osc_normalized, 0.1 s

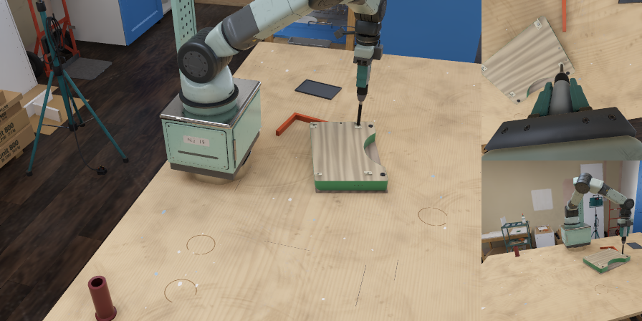R 376 262 970, -1 0 -100, 8 100 0, 32. Camera 557 -1236 1749, -30 76 -58, 94 34 -5

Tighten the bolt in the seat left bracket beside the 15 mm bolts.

[0.000, 0.000, 0.000, 0.000, 0.000, 0.000, 0.51]
